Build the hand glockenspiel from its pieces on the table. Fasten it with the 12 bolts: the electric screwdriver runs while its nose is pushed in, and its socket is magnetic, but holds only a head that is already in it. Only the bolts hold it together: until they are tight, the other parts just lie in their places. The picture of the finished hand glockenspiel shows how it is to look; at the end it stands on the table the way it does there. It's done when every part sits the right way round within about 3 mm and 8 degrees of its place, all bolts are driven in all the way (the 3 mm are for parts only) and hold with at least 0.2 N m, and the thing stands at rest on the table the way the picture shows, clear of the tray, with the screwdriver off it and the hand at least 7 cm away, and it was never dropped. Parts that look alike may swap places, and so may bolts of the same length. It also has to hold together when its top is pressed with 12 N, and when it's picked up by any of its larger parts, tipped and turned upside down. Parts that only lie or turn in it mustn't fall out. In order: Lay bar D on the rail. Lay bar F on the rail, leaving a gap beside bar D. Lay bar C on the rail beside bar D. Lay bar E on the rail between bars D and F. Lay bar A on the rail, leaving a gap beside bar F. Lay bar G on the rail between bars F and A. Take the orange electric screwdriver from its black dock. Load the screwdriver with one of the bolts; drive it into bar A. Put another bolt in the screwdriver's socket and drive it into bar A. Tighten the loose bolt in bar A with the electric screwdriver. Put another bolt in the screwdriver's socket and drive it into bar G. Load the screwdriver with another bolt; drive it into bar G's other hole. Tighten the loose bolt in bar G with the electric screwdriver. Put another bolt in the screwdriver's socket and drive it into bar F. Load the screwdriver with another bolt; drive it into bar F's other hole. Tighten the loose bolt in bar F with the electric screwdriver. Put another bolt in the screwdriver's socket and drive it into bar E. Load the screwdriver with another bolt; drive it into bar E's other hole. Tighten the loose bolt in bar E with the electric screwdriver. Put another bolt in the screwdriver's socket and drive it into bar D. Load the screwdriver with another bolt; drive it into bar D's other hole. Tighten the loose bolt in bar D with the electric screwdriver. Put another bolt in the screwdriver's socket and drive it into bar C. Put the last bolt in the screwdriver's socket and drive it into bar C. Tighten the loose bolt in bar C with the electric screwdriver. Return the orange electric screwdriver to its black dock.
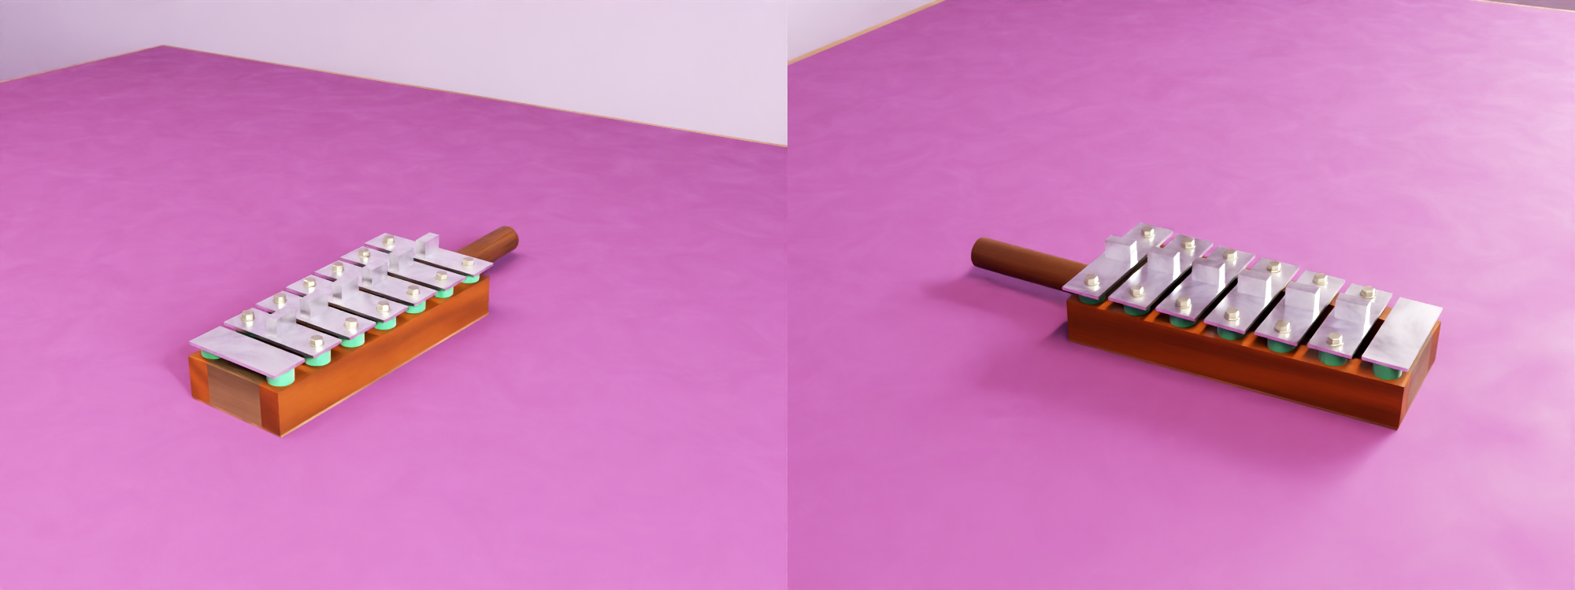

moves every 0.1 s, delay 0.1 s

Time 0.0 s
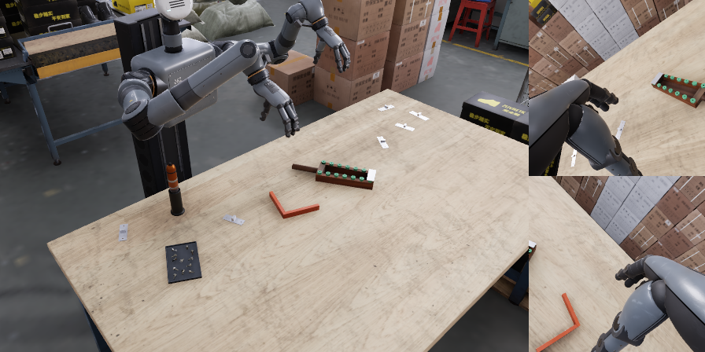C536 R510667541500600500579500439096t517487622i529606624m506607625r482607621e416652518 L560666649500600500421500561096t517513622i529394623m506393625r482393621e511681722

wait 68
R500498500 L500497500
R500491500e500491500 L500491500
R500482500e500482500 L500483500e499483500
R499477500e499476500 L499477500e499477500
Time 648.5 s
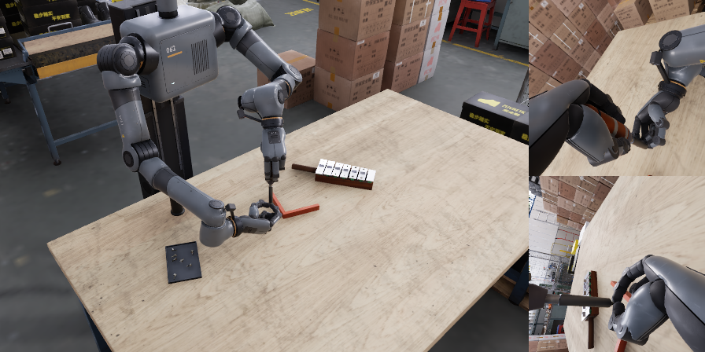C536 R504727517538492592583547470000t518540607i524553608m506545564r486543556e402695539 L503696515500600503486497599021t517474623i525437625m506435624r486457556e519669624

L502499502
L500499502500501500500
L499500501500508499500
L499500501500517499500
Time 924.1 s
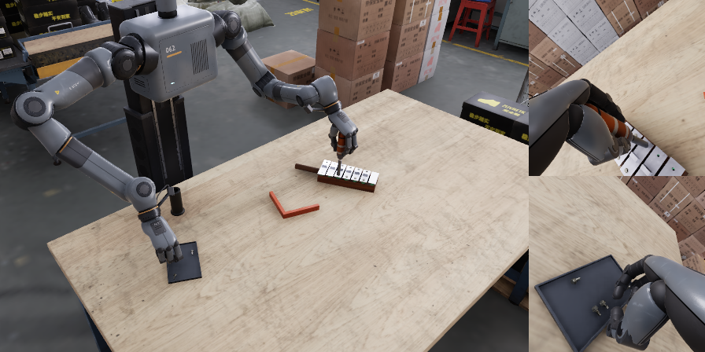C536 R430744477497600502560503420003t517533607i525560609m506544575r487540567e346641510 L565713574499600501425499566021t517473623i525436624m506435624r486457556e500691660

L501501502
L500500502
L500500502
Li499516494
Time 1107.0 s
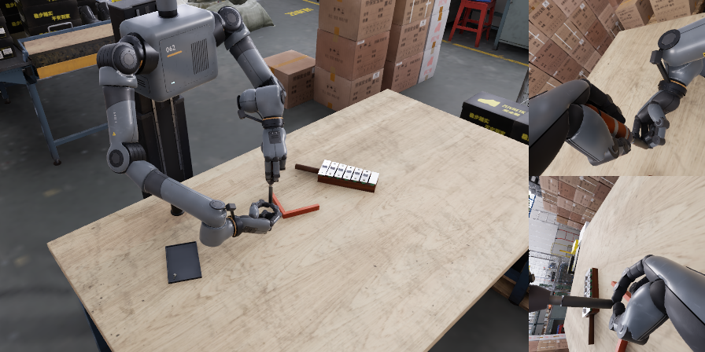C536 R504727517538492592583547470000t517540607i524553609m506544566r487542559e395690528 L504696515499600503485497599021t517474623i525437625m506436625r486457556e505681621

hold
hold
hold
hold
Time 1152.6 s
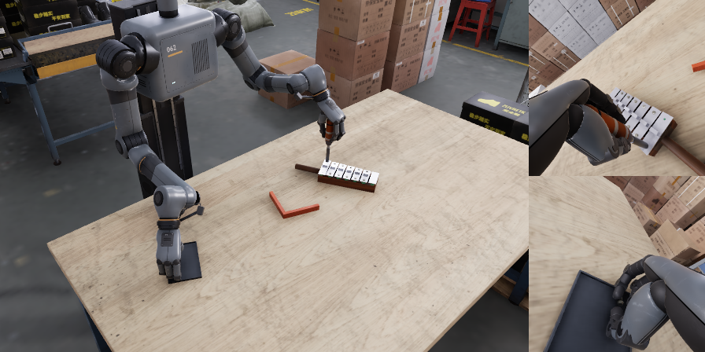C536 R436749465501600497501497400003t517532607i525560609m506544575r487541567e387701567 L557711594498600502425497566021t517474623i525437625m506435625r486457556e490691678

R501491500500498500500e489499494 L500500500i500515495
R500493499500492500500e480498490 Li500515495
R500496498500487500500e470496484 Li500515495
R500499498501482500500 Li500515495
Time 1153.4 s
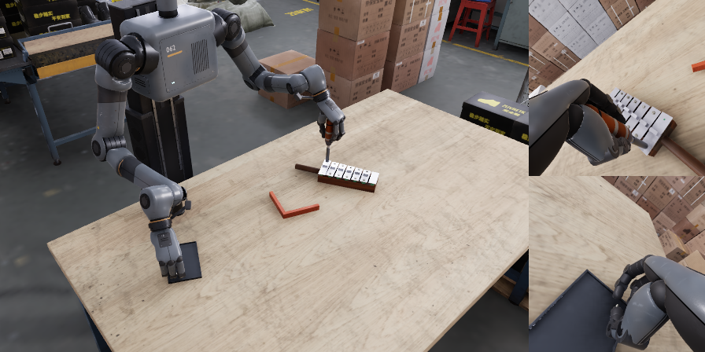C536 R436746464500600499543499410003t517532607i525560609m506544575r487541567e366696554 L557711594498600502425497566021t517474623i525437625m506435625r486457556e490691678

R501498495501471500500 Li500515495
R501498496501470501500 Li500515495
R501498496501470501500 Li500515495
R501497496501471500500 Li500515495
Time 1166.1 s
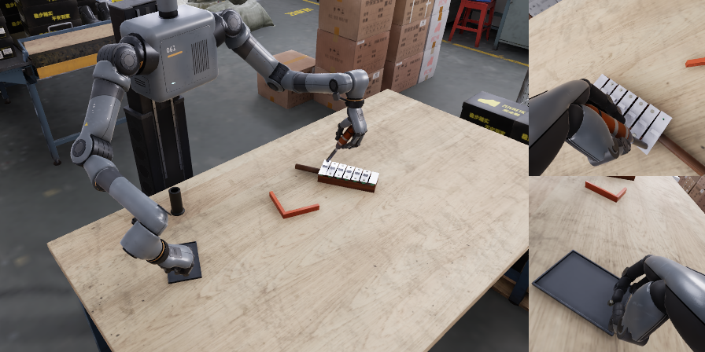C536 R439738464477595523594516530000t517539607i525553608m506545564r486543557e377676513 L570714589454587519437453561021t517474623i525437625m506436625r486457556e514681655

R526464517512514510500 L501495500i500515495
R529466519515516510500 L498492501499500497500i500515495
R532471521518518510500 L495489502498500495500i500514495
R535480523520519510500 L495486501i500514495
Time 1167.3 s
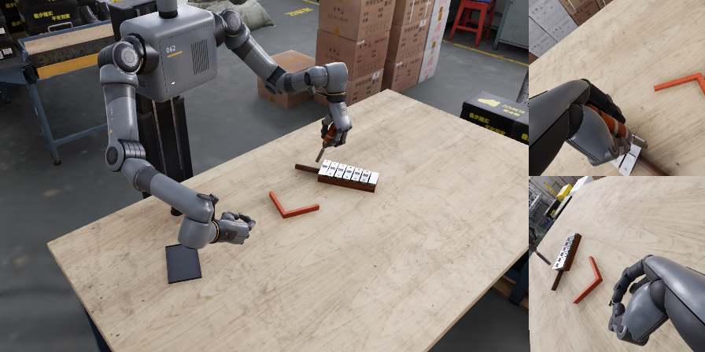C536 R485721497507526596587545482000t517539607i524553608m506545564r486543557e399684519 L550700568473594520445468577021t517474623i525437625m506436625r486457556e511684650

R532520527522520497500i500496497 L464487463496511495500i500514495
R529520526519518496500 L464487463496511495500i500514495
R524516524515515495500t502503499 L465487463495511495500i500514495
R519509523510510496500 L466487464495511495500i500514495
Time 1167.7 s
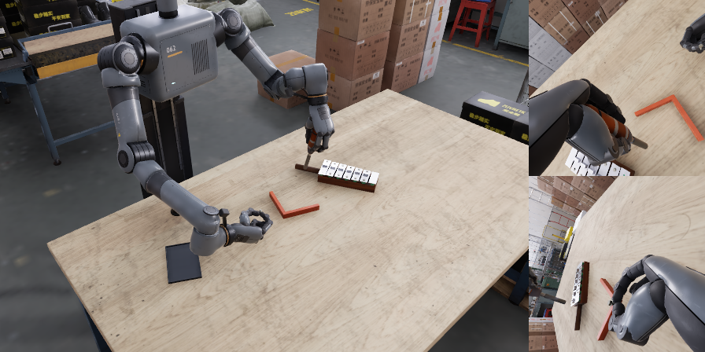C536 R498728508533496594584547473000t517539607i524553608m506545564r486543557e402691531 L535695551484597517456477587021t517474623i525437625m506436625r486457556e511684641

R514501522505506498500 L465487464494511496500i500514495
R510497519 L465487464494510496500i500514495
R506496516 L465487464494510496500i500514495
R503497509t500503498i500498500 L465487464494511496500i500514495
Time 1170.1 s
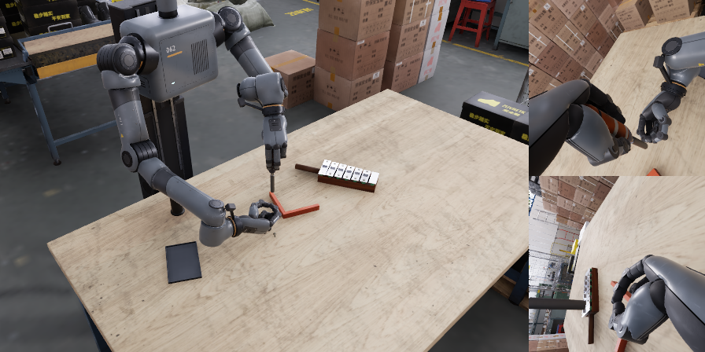C536 R504727517537492592583547470000t518541607i524552608m506545564r486543557e401695538 L504689519501600503486497599021t517474623i525437625m506436625r486457556e506680621

Li500514495
Li500514495
Li500514495
Li500514495
Li500514495
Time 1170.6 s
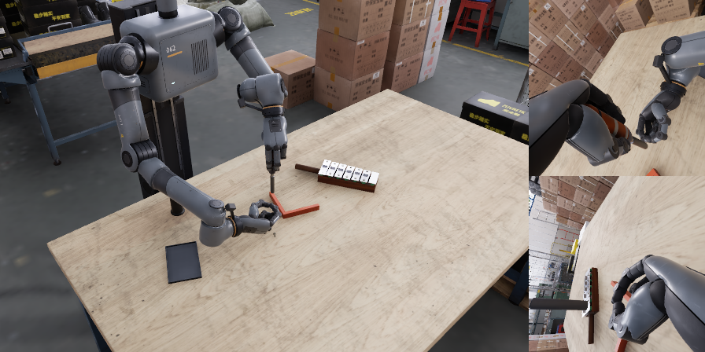C536 R504727517537492592583547470000t518541607i524552608m506545564r486543557e401695538 L504689519501600503486497599021t517474623i525437625m506436625r486457556e506680621

Li500514495
Li500514495
Li500514495
Li500514495
Li500514495
Li500514495
Li500514495
Li500514495
Li500514495
Li500514495
Li500514495
Li500514495
Li500514495
Li500514495
Li500514495
Li500514495
Li500514495
Li500514495
Li500514495
Li500514495
Li500514495
Li500514495
Li500514495
R495499498497500501500t500502498i500499499m500499501r500499501 Li500514495
R489498494494499503500t500497499i500504500m500499505r500499505 Li500514495
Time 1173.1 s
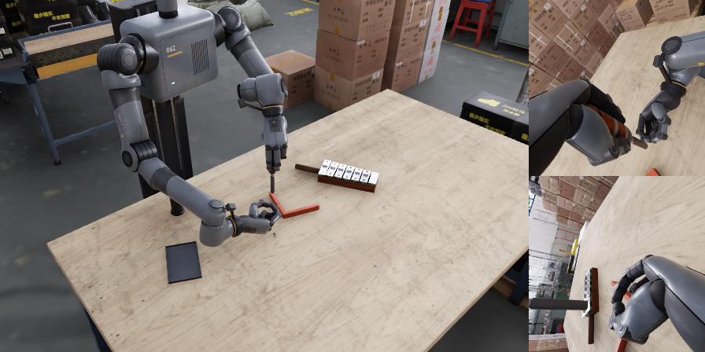C536 R503727516537494592583547470000t517541607i524552608m506545564r486543557e400695538 L505689519501600503486497599021t517474623i525437625m506436625r486457556e506680621

R481497488489499504500t500492501i501508501m500497508r500498509 Li500514495
R473496483484498506500t500492501i501508501m500499508 Li500514495
R466495479480498508500m500501506r500499505 Li500514495
R461495475477498509500i500502500m500501504 Li500514495
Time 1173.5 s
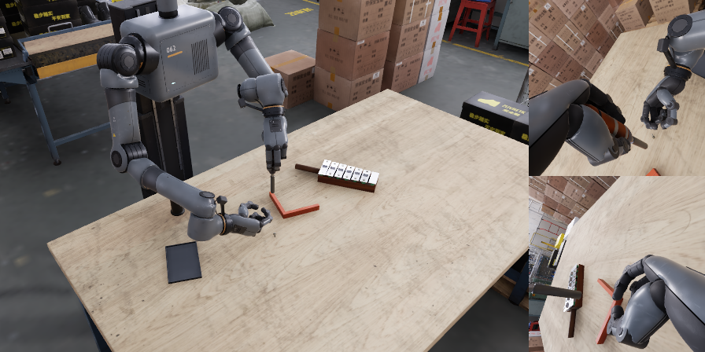C536 R492726509535518592579547461002t517533608i525560609m506543573r487541566e390695536 L505689519501600503486497599021t517474623i525437625m506436625r486457556e506680621

R459494475476497509500 Li500514495
R459494476475496509500m500500501 Li500514495
R459495476475497509500 Li500514495
R459495477475497508500 Li500514495
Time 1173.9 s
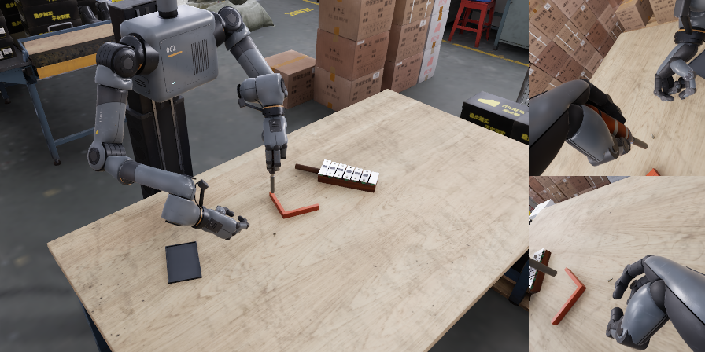C536 R473725497526556579575539447003t517532608i525560609m506544575r487541566e374691532 L504689519501600503486497599021t517474623i525437625m506436625r486457556e506680621

R458495477475497508500 Li500514496
R458495476474497508500 Li500514496
R459495476474497508500 Li500514495
R459496478475497508500 Li500514495
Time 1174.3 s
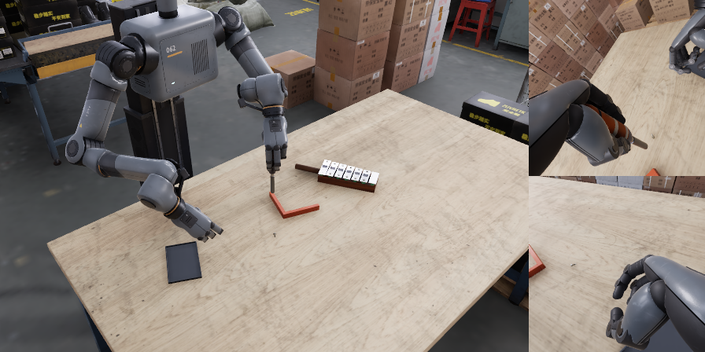C536 R454724486515585551574525437003t517532608i525560609m506544575r487541566e359685533 L504689519501600503486497599021t517474623i525437625m506436625r486457556e506680621

R460497478475497507500 Li500514495
R460497478475497507500 Li500514495
R463497480477497506500 Li500514495
R469498484480498505500 Li500514495
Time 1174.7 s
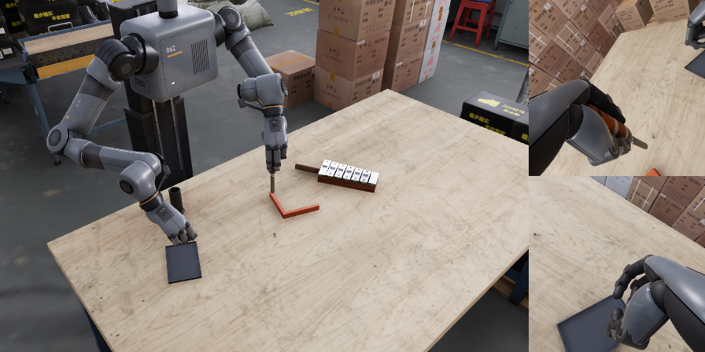C536 R437723475504598517575508434003t517532608i525560609m506544575r487541567e346680538 L504689519501600503486497599021t517474623i525437625m506436625r486457556e506680621

R477499488485499504500 Li500514495
R484500492490499503500 Li500514495
R491500495495499501500 Li500514495
R497500498498500500500 Li500514495
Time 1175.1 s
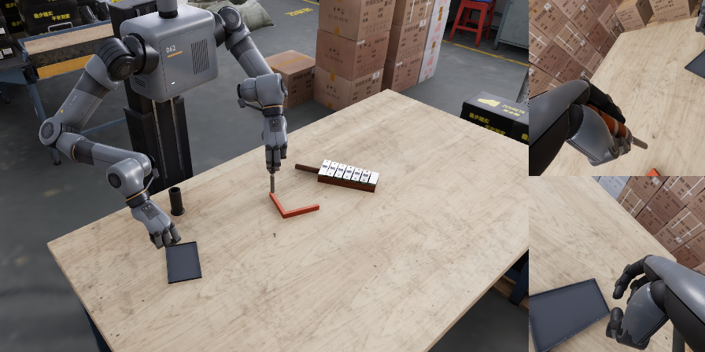C536 R429723470500600500576500435003t517532608i525560609m506544575r487541567e341678542 L504689519501600503486497599021t517474623i525437625m506436625r486457556e506680621

Li500514495
Li500514495
Li500514495
Li500514495
Li500514495
Li500514495
Li500514495
Li500514495
Li500514495
Li500514495
Li500514495
Li500514495
Li500514495
Li500514495
Li500514495
Li500514495
Li500514495
Li500514495
Li500514495
Li500514495
Li500514495
Li500514495
Li500514495
Li500514495
Li500514495
Li500514495
Li500514495
Li500514495
Li500514495
Li500514495
Li500514495
Li500514495
Li500514495
Li500514496
Li500514496
Li500514495
Li500514495
Li500514495
Li500514495
Li500514495
Li500514495
Li500514495
Li500514495
Li500514495
Li500514495
Li500514495
Li500514495
Li500514495
Li500514495
Li500514495
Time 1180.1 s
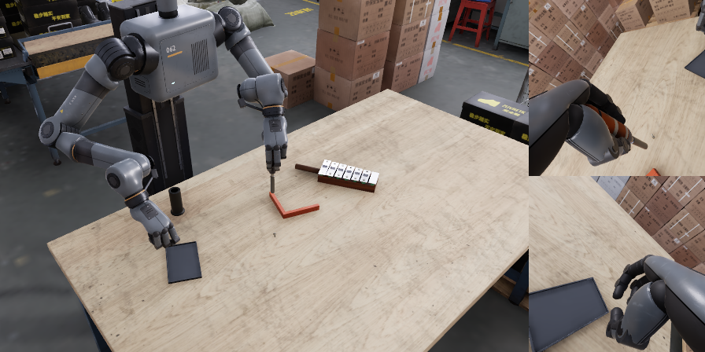C536 R429723470500600500575500434003t517532608i525560609m506544575r487541567e341678543 L504689519501600503486497599021t517474623i525437625m506436625r486457556e506680621

Li500514495
Li500514495
Li500514495
Li500514495
Li500514495
Li500514495
Li500514495
Li500514495
Li500514495
Li500514495
Li500514495
Li500514495
Li500514495
Li500514496
Li500514496
Li500514495
Li500514495
Li500514495
Li500514495
Li500514495
Li500514495
Li500514495
Li500514495
Li500514495
Li500514495
Li500514495
Li500514495
Li500514495
Li500514495
Li500514495
Li500514495
Li500514495
Li500514495
Li500514495
Li500514495
Li500514495
Li500514495
Li500514495
Li500514495
Li500514495
R502495501 L502499505500501500500i500514495
R504488502500499500500 L506500511499502500500i500514495
R508479504 L511500519499504500500i500514496
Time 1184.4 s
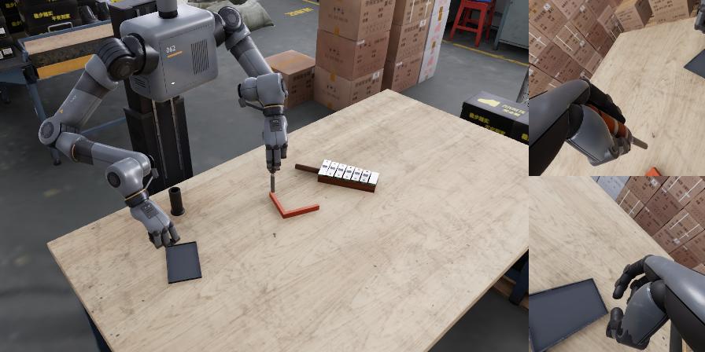C536 R430720470500600500576500435003t517532608i525560609m506544575r487541567e341677542 L506689521501600502487498599021t517474623i525437625m506436625r486457556e507681624

R511471506500499500500 L516500528500505500500i500514496
R514462507500498500500 L520499536500507500500i500514495
R516456507500498500500 L523499541500508501500i500514495
R518453508500498500500 L525500544499508501500i500514495
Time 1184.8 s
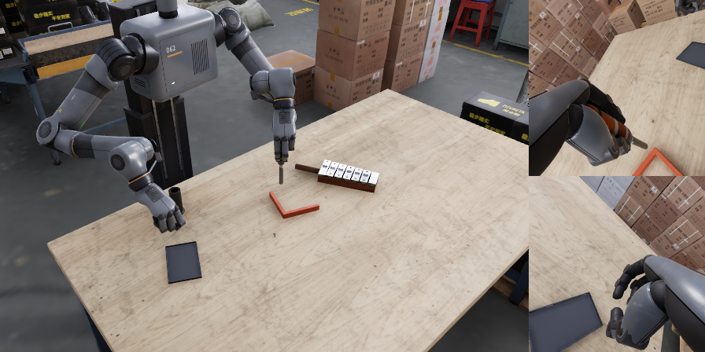C536 R436705473500600500577499437003t517532608i525560609m506544575r487541567e343675536 L514689536501600502497498600021t517474623i525437625m506436625r486457556e510683637

R518452508500497500500 L525500544499509500500i500514495
R519453509500497500500 L525500544500509500500i500514495
R521454509501497500500 L525499544500509501500i500514495
R526458510501496500500 L522499540500508501500i500514495
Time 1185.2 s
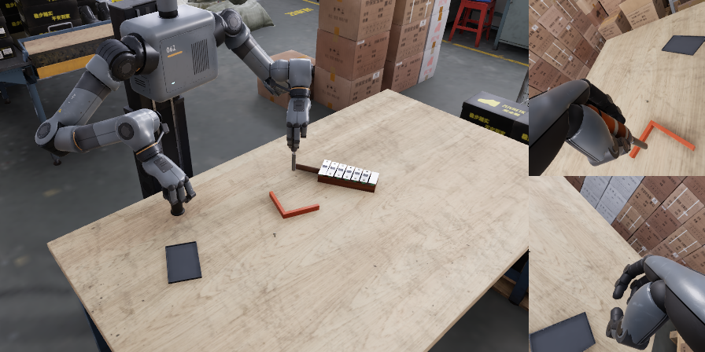C536 R445684477501600500580499440003t517532608i525560609m506544575r487541567e349671525 L525689555501600500511500599021t517474623i525437625m506436625r486457556e511684655

R532464513500496500500 L519499534500506500500i500514495
R538472516500495499500 L515500526500505500500i500514495
R543480518500494499500 L510500518501504500500i500514495
R546490518500494499500 L506499510i500514495
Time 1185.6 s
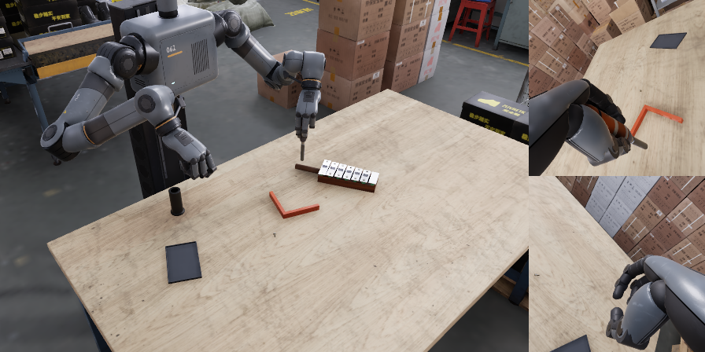C536 R461671484501600500584499446003t517532608i525560609m506544575r487541567e361666511 L531689567501600499519501598021t517474623i525437625m506436625r486457556e511682664

R546498518500494499500 Li500514495
R545508519500494499500 Li500514495
R544516519500494499500 Li500514495
R540525517500494498500 Li500514495
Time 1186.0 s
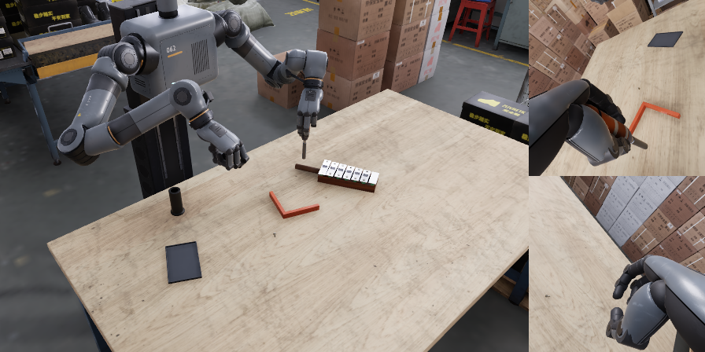C536 R481674492501600500589499454003t517532608i525560609m506544575r487541567e377666505 L532689568501600500519500598021t517474623i525437625m506436625r486457556e511682665

R534534515500495498500 Li500514495
R526542512500496499500 Li500514495
R520547509500497499500 Li500514495
R516550507500498499500 Li500514495
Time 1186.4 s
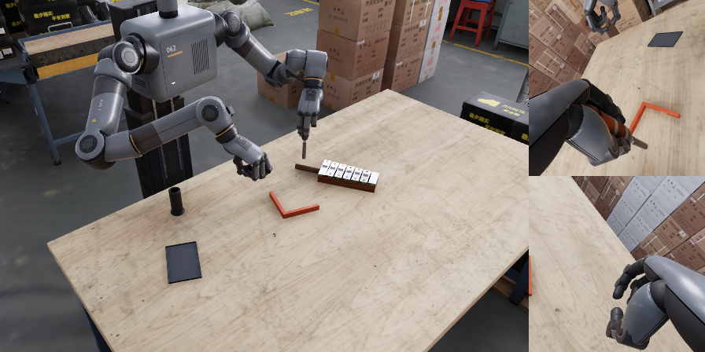C536 R493691497501600500591499460003t517532608i525560609m506544575r487541567e384671508 L532689568501600500519500598021t517474623i525437625m506436625r486457556e511682665

R514551506500498499500 Li500514495
R513551506500498499500 Li500514495
R513552507500498499500 Li500514495
R513552506500498499500 Li500514495
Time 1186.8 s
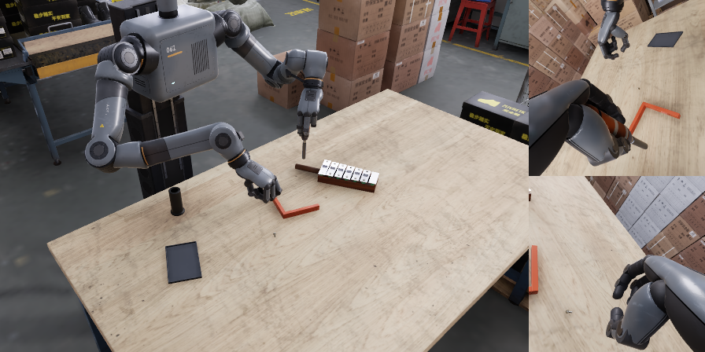C536 R500712500502600500593499462003t517532608i525560609m506544575r487541567e387678513 L532689568501600500519500598021t517474623i525437625m506436625r486457556e511682665

R513551506 Li500514495
R512548506500499499500 Li500514495
R510544507500498499500 Li500514495
R507537505 Li500514495
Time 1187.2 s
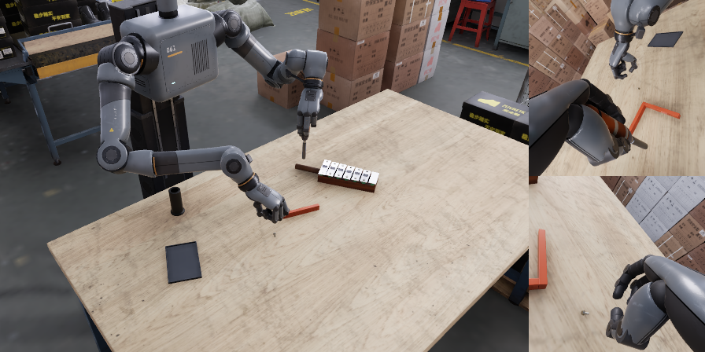C536 R506733502502600500594498465003t517532608i525560609m506544575r487541567e392684519 L532689568501600500519500598021t517474623i525437625m506436625r486457556e511682665

R504531503 Li500514495
R501524502 Li500514495
R500518500 Li500514495
R500512500 Li500514495
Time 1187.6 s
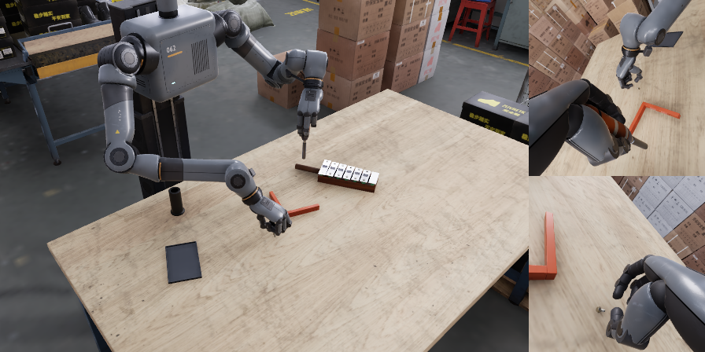C536 R507744503502600500594498465003t517532608i525560609m506544575r487541567e394686522 L532689568501600500519500598021t517474623i525437625m506436625r486457556e511682665

R499505500 Li500514495
Li500514495
Li500514495
Li500514495
Lt504466487i500514495
Li500514495
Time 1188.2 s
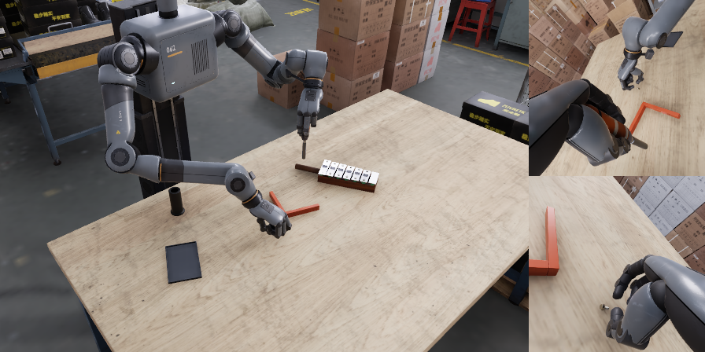C536 R507745503503600500594498465003t517532608i525560609m506544575r487541567e394687523 L532689568501600500519500598021t517474623i525437625m506436625r486457556e511682665

Li500514495
Li500514495
Li500514495
Li500514495
Li500514495
Li500514495
Li500514495
Li500514495
Li500514495
Li500514495
Li500514495
Li500514495
Li500514495
Li500514495
Li500514495
Li500514495
Li500514495
Li500514495
Li500514495
Li500514495
Li500514495
Li500514495
Li500514495
Li500514495
Li500514495
Li500514495
Li500514495
Li500514495
Li500514495
Li500514495
Li500514495
Li500514495
Li500514495
Li500514495
Li500514495
Li500514495
Li500514495
Li500514495
Li500514495
Li500514495
Li500514495
Li500514495
Li500514495
Li500514495
Li500514495
Li500514495
Li500514495
Li500514495
Li500514495
Li500514495
Li500514495
Li500514495
Li500514495
Li500514495
Li500514495
Li500514495
Li500514495
Li500514495
Li500514495
R500503501504498499500 Li500514495
R500506503509497499500 Li500514495
R499506502511497500500 Li500514495
R500505501511497500500 Li500514495
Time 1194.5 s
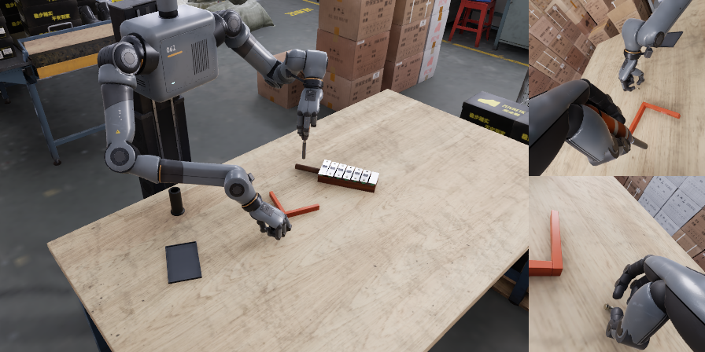C536 R507747504503599511595501468003t517532608i525560609m506544575r487541567e395685521 L532689568501600500519500598021t517474623i525437625m506436625r486457556e511682665

R500506500510498500500 Li500514495
R500507500509498500500 Li500514495
R500506500506498500500 Li500514495
R500505499 Li500514495
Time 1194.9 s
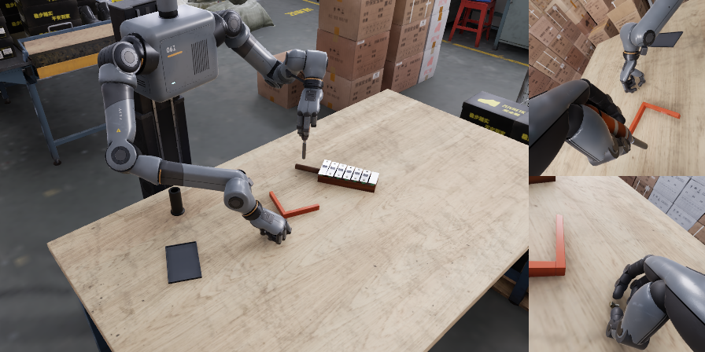C536 R507750504502597524596505472003t517532608i525560609m506544575r487541567e397683519 L532689568501600500519500598021t517474623i525437625m506436625r486457556e511682665

R499504500 Li500514495
Li500514495
Li500514495
Li500514495
Li500514495
Rt500502500i500498500 Li500514495
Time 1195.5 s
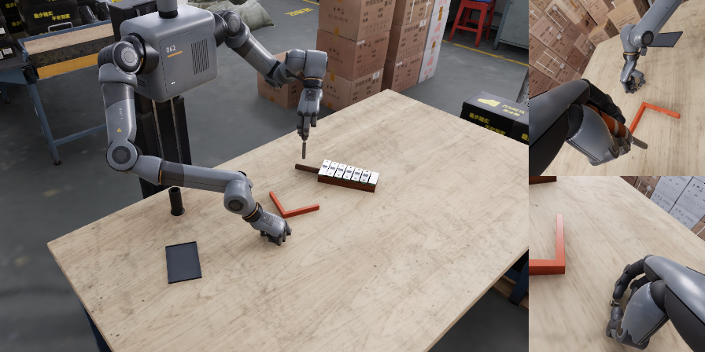C536 R507750504502597524596505472002t518533607i525559609m506544575r487541567e397683519 L532689568501600500519500598021t517474623i525437625m506436625r486457556e511682665

Ri500498499m500500499 Li500514495
Rt501504498i500496498m500500497r500500497 Li500514495
Ri500496498 Li500514495
Rt500503499m500500497r500500497 Li500514495
Rt500502500m500500497r500500497 Li500514495
R500500500t500502500i500499500m500500497r500500497 Li500514495
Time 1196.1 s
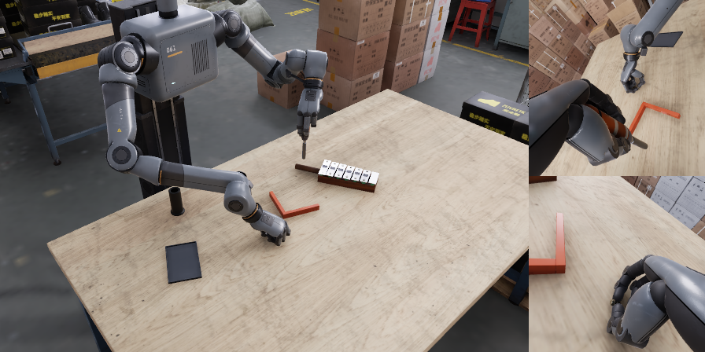C536 R507751504502597524596505472000t518537606i525555607m506544572r487541563e397683519 L532689568501600500519500598021t517474623i525437625m506436625r486457556e511682665

Rt500502500i500499500m500500497r500500497 Li500514495
R500501500m500500497r500500497 Li500514495
Rt500502500i500498500m500500497 Li500514495
Rm500500497r500501497 Li500514495
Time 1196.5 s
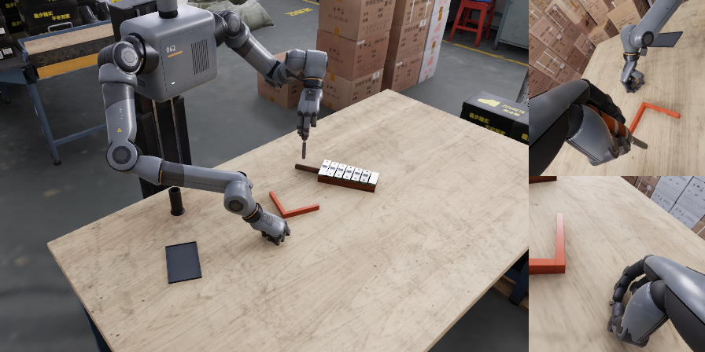C536 R507751504502597524596505472000t518538605i525554607m506544568r487541559e397683519 L532689568501600500519500598021t517474623i525437625m506436625r486457556e511682665

Rm500500497 Li500514495
Rt500502500i500498500 Li500514495
Rm500501498r500501499 Li500514495
Li500514495
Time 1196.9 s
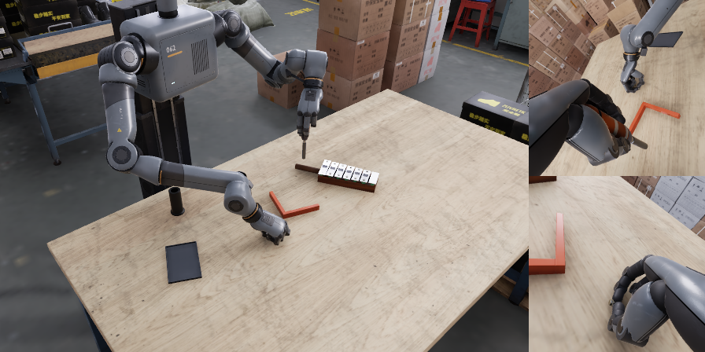C536 R507751504502597524596505472000t518539606i525554607m506544564r487542557e397683519 L532689568501600500519500598021t517474623i525437625m506436625r486457556e511682665

Rt500502500i500498499 Li500514495
Rr500501500 Li500514495
Li500514495
Ri500497499 Li500514495
Li500514495
Li500514495
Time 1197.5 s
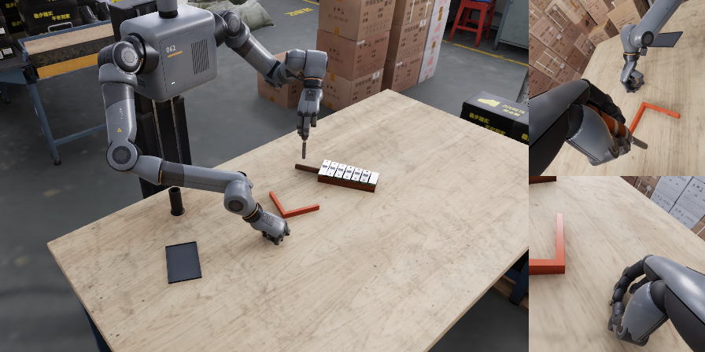C536 R507751504502597524596505472000t518539606i525553608m506545563r486543557e397683519 L532689568501600500519500598021t517474623i525437625m506436625r486457556e511682665

Rt500503499 Li500514495
Li500514495
Li500514495
Li500514495
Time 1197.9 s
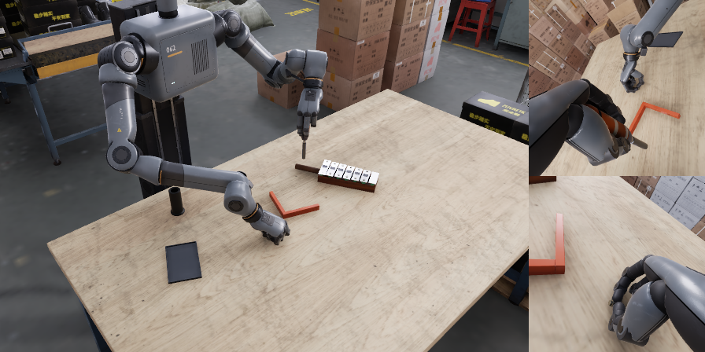C536 R507751504502597524596505472000t517539606i525553608m506545563r486543557e397683519 L532689568501600500519500598021t517474623i525437625m506436625r486457556e511682665

Re503515520 Li500514495
Li500514495
Ri500497498 Li500514495
Rt501502500m500500501 Li500514495
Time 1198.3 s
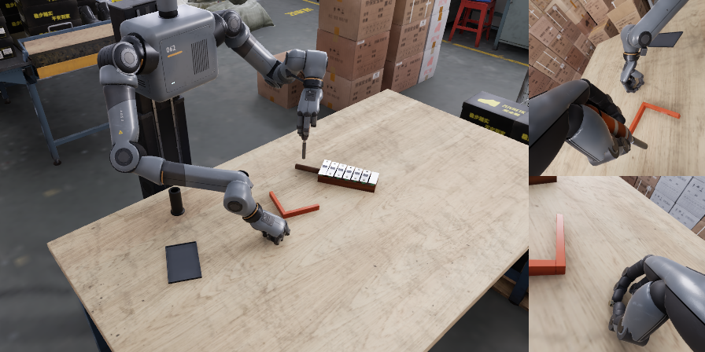C536 R507751504502597524596505472000t517540606i525553608m506545564r486543557e398687524 L532689568501600500519500598021t517474623i525437625m506436625r486457556e511682665

Rr500499501 Li500514495
Rm500500502r500499502 Li500514495
Li500514495
Li500514495
Li500514495
Li500514495
Li500514495
Li500514495
Li500514495
Li500514495
Li500514495
Li500514495
Li500514495
Li500514495
Li500514495
Li500514495
Li500514495
Li500514495
Li500514495
Li500514495
L497499496i500514495
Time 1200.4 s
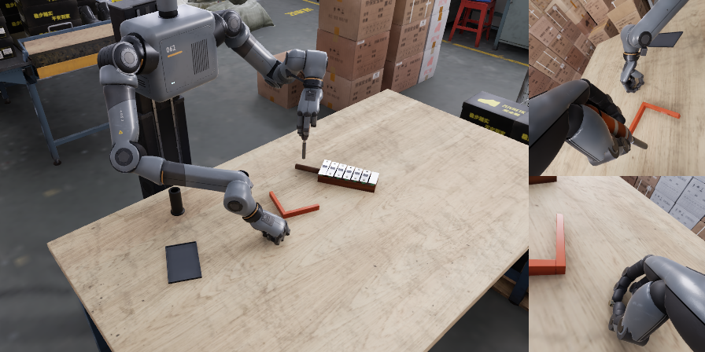C536 R507751504502597524596505472000t517540606i525553608m506545566r487542558e398687524 L532689568501600500519500598021t517474623i525437625m506436625r486457556e511682665

L494498490500498500500i500514495e499504491
R499501500 L490497482500496500500i500514495
R499500500 L487497476500496500500i500514495
L483496469500495500500i500514495
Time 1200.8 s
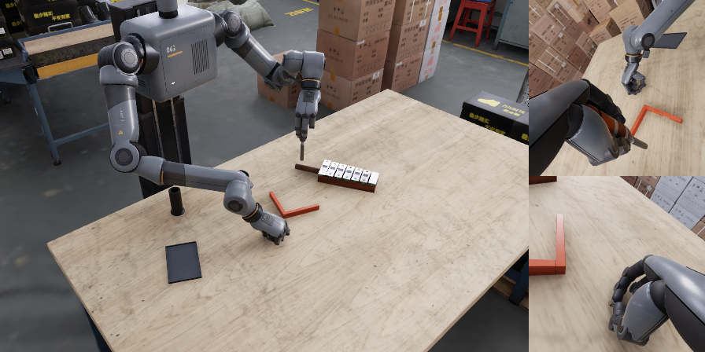C536 R507751504502597524596505472000t517540606i525553608m506545566r487542558e398687524 L529689562500600500515500599021t517474623i525437625m506436625r486457556e511683659

L480496464500493500500i500514495
R500498500 L478495461500492500500i500514495
R500496499 L477494460500492500500i500514495
R500490499501501500500 L476494460500492499500i500514495
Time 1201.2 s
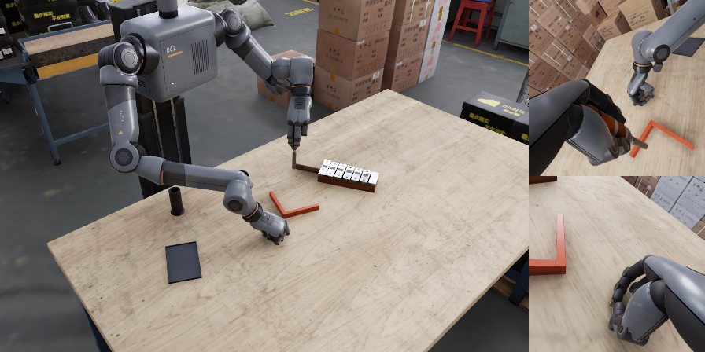C536 R507750504502597524596505472000t517540606i525553608m506545566r487542558e398687523 L520687546500600501505499600021t517474623i525437625m506436625r486457556e512683644

R500484500502501500500 L476495460500492499500i500514495
R499483501507502501500t502501500 L477495461500492500500i500514495
R498486500514505503500 L478496462500493500500i500514495
R497489499520507504500 L481499467500494500500i500514495
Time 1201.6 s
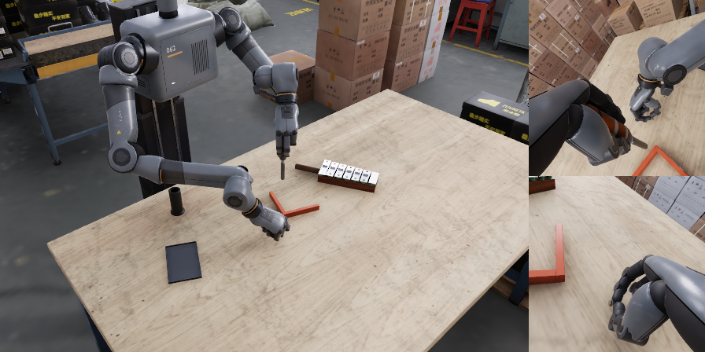C536 R507744505502595531595508470000t518540606i525553608m506545566r487542559e398686522 L510685529500600502493498600021t517474623i525437625m506436625r486457556e511680628

R496491499524509503500t501502500 L485503473500495500500i500514495
R496492500526510502500 L491507484500497500500i500514495
R496491501527510502500 L495510494i500514495
R496491502527510501500i500496497 L499507500499499500500i500514495
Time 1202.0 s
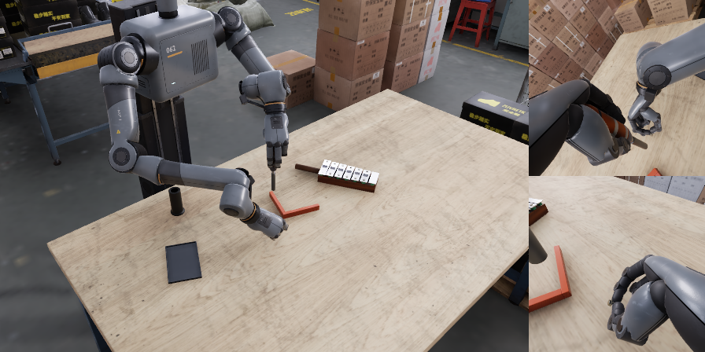C536 R505740505505577563589525463000t519539607i525554608m506545566r487542559e400685521 L505688519500600503487497599021t517474623i525437625m506436625r486457556e508679622

R495492501527510499500m500500499r500500499 Li500514495
R493493501527510498500 Li500514495
R493493501527510497500t500503499m500500498r500501498 Li500514495
R494494502527509496500 Li500514495
